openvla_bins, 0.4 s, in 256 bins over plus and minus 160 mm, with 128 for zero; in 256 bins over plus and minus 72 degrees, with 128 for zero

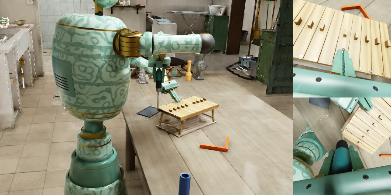R 64 -92 1678, -2 94 34, 100 3 -4, 31. L 173 16 1798, 50 81 -31, -74 21 -64, 2. Base. Camera 1507, 2 -94 -34

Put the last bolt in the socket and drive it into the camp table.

128 128 128 128 128 128 0 128 128 128 128 128 128 8 128 128 128
